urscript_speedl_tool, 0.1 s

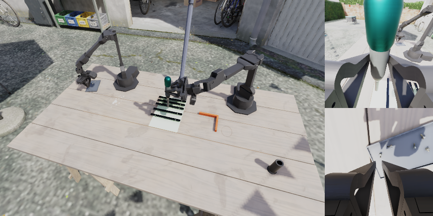R -630 874 1076, 0 100 0, 26 0 97, 11. L 9 592 681, -95 26 16, 17 0 99, 29. Camera 1683, -2 73 68, 100 3 0

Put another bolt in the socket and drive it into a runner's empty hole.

speedl(in_tool([0.003, 0.011, 0.031, -0.01, -0.01, -0.06]), a=5) # right
rq_move(213) # right
speedl(in_tool([0.000, 0.000, 0.000, 0.00, 0.00, 0.00]), a=5) # left
rq_move(182) # left
